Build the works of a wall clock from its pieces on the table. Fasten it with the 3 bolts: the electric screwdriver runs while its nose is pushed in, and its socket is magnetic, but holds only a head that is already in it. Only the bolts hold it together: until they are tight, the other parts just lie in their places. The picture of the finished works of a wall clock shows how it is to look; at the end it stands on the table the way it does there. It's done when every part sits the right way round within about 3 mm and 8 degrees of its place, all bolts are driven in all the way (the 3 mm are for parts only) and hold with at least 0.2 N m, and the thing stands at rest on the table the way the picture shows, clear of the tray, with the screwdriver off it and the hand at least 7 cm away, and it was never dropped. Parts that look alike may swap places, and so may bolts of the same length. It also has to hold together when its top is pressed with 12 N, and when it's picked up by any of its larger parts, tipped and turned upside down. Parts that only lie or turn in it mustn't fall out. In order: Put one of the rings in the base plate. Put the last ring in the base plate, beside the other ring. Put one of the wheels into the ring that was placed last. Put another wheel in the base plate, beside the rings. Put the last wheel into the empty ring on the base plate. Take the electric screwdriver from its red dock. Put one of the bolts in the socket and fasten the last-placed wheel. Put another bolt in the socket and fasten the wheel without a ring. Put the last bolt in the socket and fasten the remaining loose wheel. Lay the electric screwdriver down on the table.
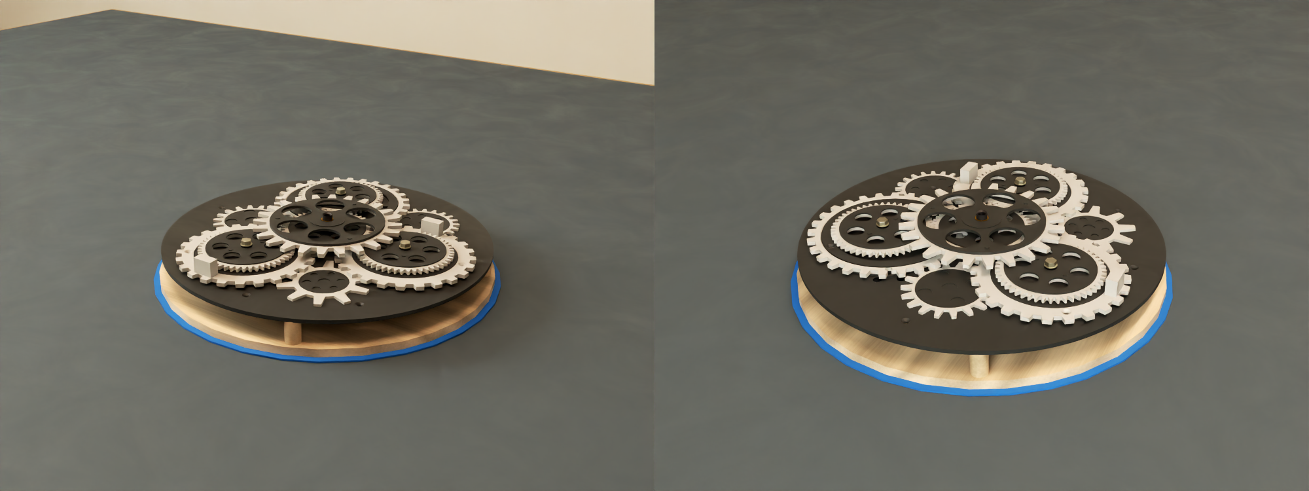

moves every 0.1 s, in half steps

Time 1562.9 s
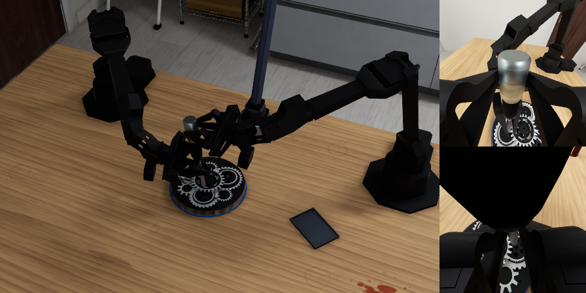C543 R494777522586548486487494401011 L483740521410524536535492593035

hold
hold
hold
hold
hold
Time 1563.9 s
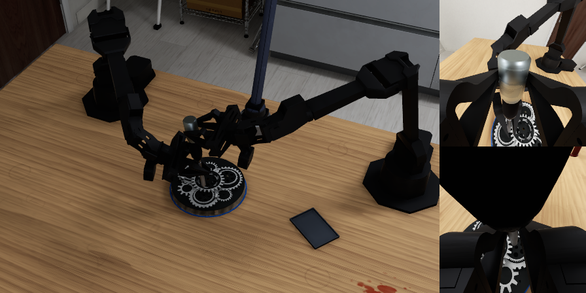C543 R494777522586548486487494401011 L483740521410524536535492593035

hold
hold
hold
hold
hold
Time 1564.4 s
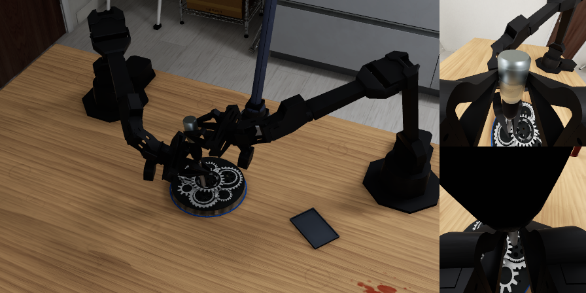C543 R494777522586548486487494401011 L483740521410524536535492593035

hold
hold
hold
hold
hold
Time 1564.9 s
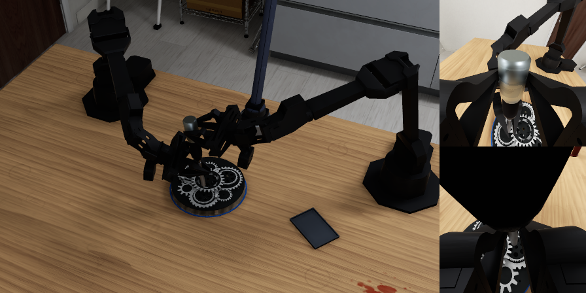C543 R494777522586548486487494401011 L483740521410524536535492593035

hold
hold
hold
hold
hold
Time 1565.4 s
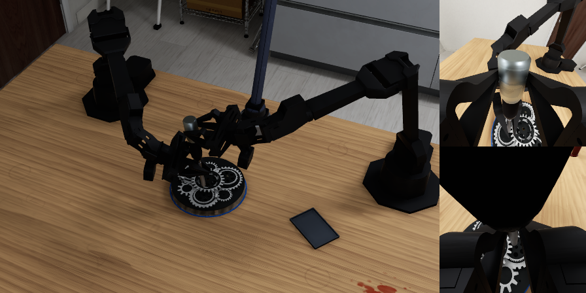C543 R494777522586548486487494401011 L483740521410524536535492593035

hold
hold
hold
hold
hold
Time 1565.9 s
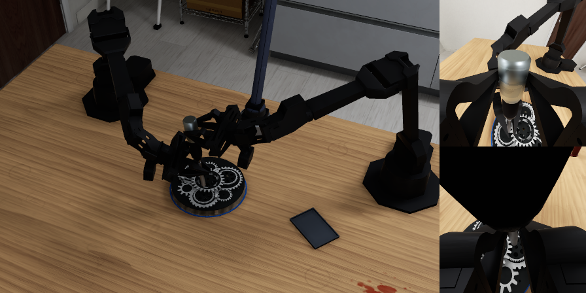C543 R494777522586548486487494401011 L483740521410524536535492593035

hold
R506446498488500494539
R504450499491500495500 L497480500499500506500
R504456499 L498472501
R504458499492502496500 L498468501499500508500
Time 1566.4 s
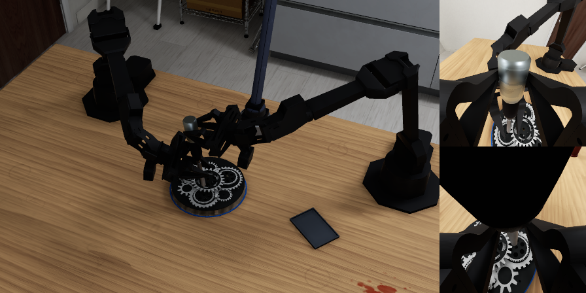C543 R494777522586548486487494401028 L483740521410524536535492593035

R503458500
hold
R501456502
R498456501
R494458502492500496500
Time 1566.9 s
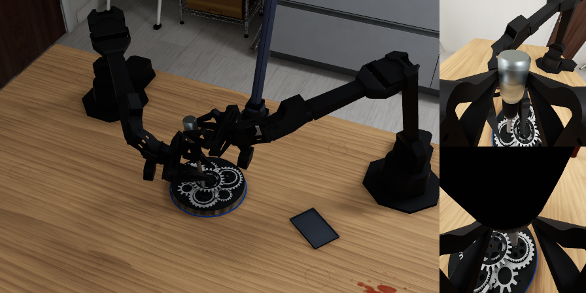C543 R494777522586548485486494401050 L483739521410524536535493593035

R485458504492498496500
R473456504
R458454505
R444452507490500497500
R444448507489500496500 L503458500
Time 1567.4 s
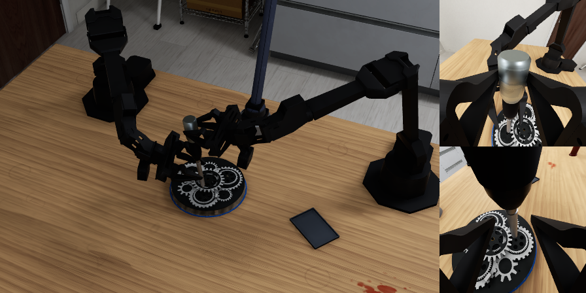C543 R489777523587548486487495401050 L483739521410524536535493593035

R449442507490502490500 L508442501499502511500
R468432508488502482500 L514414502498502514500
R485420507488504472500 L520380499496504521500
R502412506486506463500 L526350500497506525500
R511406504485508458500 L530326502497506528500
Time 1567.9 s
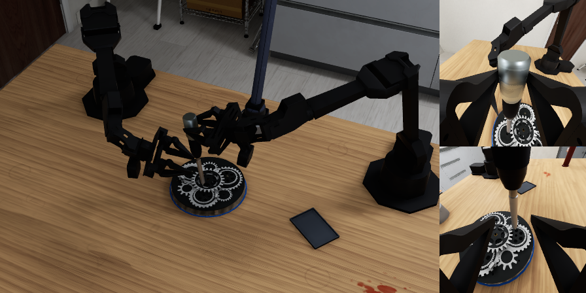C543 R483772524591538483485493401050 L483735520410522538537492593035

R514402502484510454500 L532318505496508527500
R512400498482512455500 L533322507494508525500
R509408493483514457500 L536326507494508525500
R508424491486516463500 L542330505493506523500
R514442486489514470500 L549330507493506523500
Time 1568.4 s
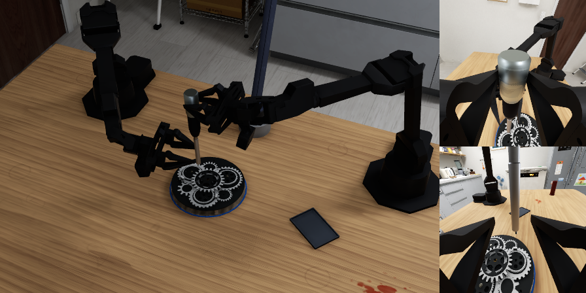C543 R485761522596512474475493404050 L485715520411515542542495591035

R522456483491510479500 L554332510492506522500
R531468481494506487500 L557334513
R538480480 L558340515492504519500
R543486481498502494500 L559354517491504517500
R546488484 L557372516
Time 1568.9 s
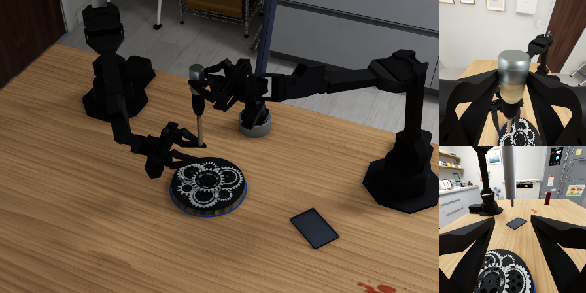C543 R489758520595503469470493405050 L489699519411513545545497589035

R546486487 L552392517
R542486489 L544410516492502516500
R534484491
R524486491 L535430515494500515500
R515484493
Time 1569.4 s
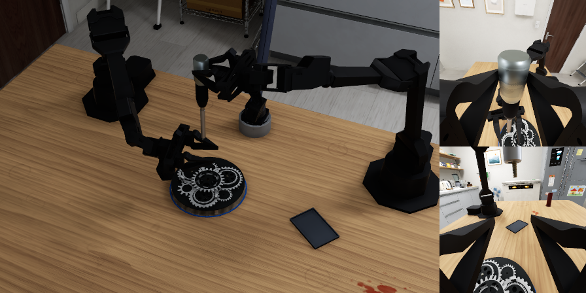C543 R497758518595502469470493405050 L492692520412513546546499589035

hold
hold
R503484495
hold
hold
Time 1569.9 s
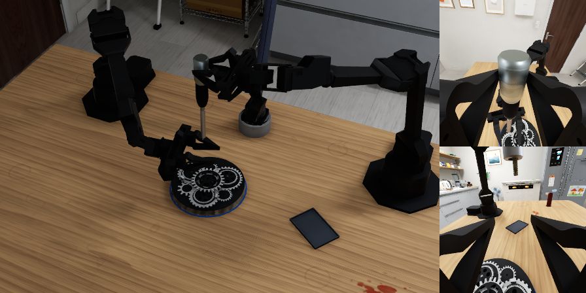C543 R498759518595502469470493405050 L492692520412513546546499589035

hold
hold
hold
hold
hold
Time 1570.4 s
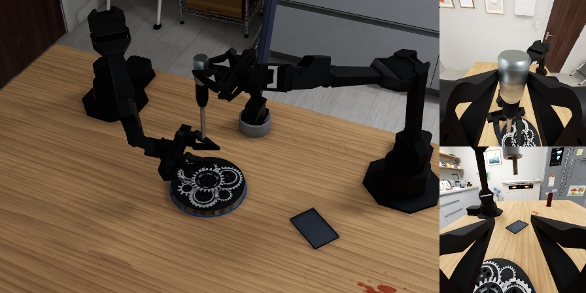C543 R498759518595502469470493405050 L492692520412513546546499589035

hold
hold
hold
hold
hold
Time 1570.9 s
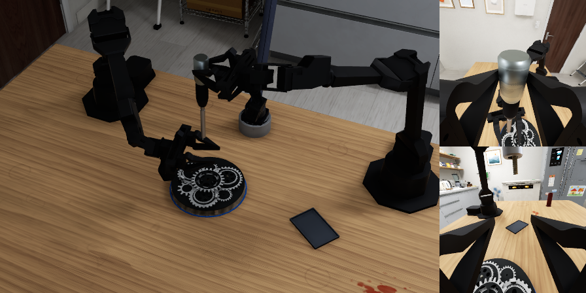C543 R498759518595502469470493405050 L492692520412513546546499589035

hold
hold
hold
hold
hold
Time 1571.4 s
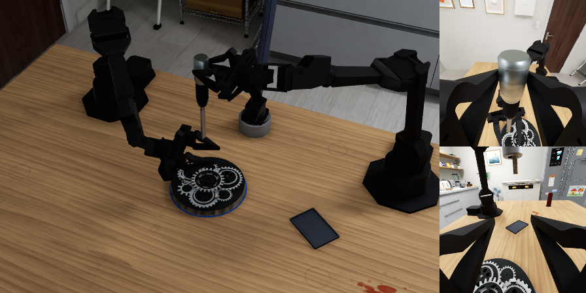C543 R498759518595502469470493405050 L492692520412513546546499589035

hold
hold
hold
hold
hold
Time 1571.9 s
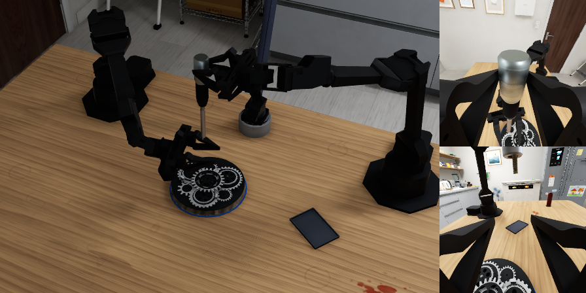C543 R498759518595502469470493405050 L492692520412513546546499589035

hold
hold
hold
hold
hold
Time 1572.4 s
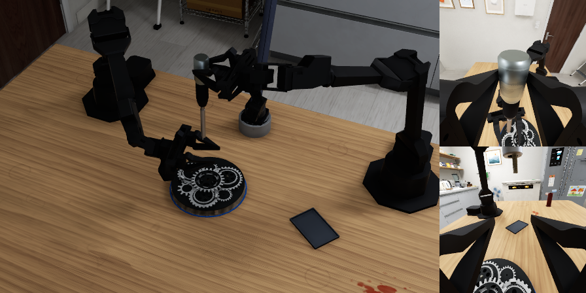C543 R498759518595502469470493405050 L492692520412512546546499589035

L532436515
hold
hold
hold
hold
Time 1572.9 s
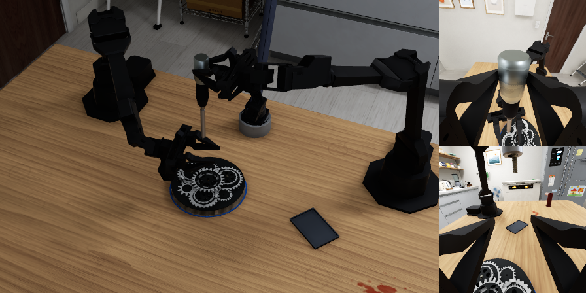C543 R498759518595502469470493405050 L493692520412512546546499589035

hold
hold
hold
hold
hold
hold
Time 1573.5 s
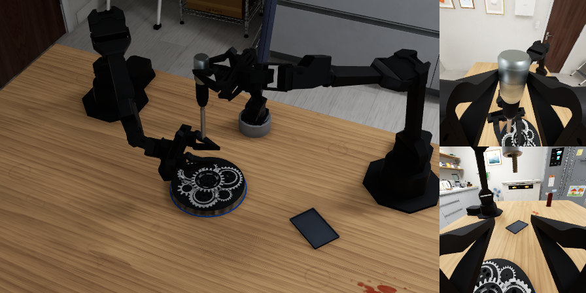C543 R498759518595502469470493405050 L493692520412512546546499589035

hold
hold
hold
hold
hold
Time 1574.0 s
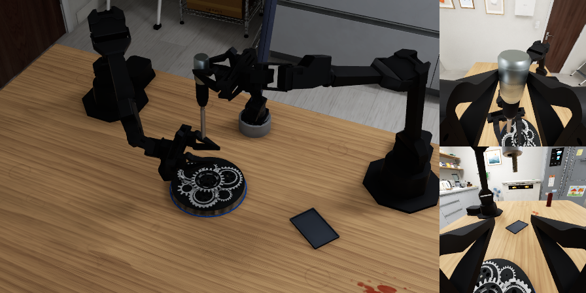C543 R498759518595502469470493405050 L493692520412512546546499589035

hold
hold
hold
hold
hold
